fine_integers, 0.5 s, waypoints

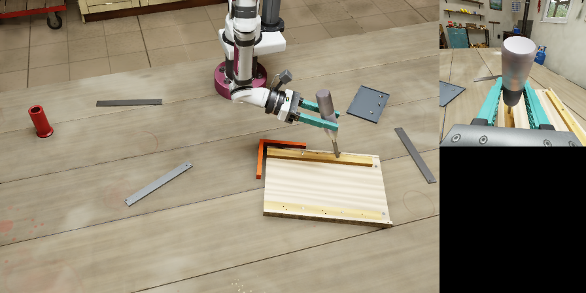R 372 127 913, 49 85 -18, 87 -50 1, 36. Camera 1045 -352 1668, -65 18 -74, 26 97 0
37164,12720,91264,-17438,-10140,-14629,3582

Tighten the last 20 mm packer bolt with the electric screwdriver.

36634,11765,91224,-16682,-9716,-15238,0
